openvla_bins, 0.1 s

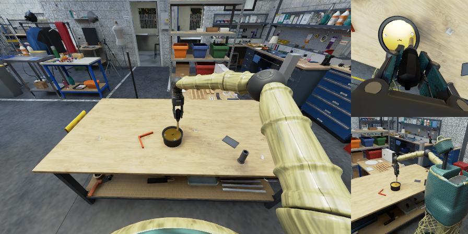R 18 -16 917, 2 86 50, 99 -8 10, 34. Base. Camera 798, 0 -79 -61

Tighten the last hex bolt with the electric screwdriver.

127 127 130 128 128 128 34 128 128 128
